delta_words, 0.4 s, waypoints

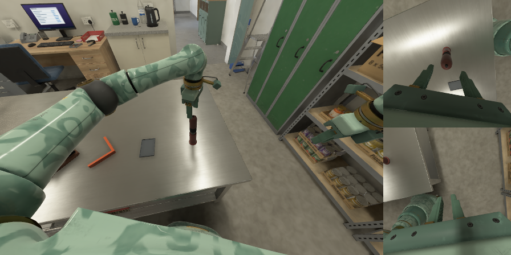R 410 335 233, -4 98 20, 98 0 18, 20. L 5 377 415, 0 100 0, -35 0 -94, 64. Base. Head 10 50. Camera 627, 0 77 64, 100 0 0

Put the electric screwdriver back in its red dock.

done
